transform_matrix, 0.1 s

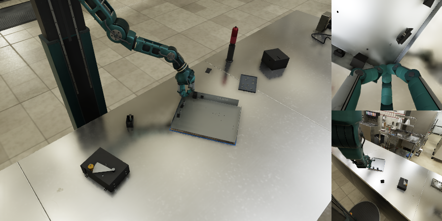R 447 339 42, 3 2 -100, -84 -54 -3, 0, tips 0 -6 152, 5 3 153, -5 3 153. Base. Camera 1175 -421 932, -55 47 -69, 66 76 0
matrix: 0.538 -0.842 0.026 0.447 -0.843 -0.538 0.019 0.339 -0.002 -0.032 -0.999 0.042; gripper: 0.000; thumb: 0.000 -0.006 0.152; index: 0.005 0.003 0.153; middle: -0.005 0.003 0.153
base: 0.000 0.000 0.000

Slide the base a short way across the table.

matrix: 0.534 -0.845 0.002 0.428 -0.845 -0.534 0.004 0.330 -0.002 -0.003 -1.000 0.033; gripper: 0.040; thumb: 0.000 0.019 0.134; index: -0.028 -0.017 0.121; middle: 0.028 -0.017 0.121
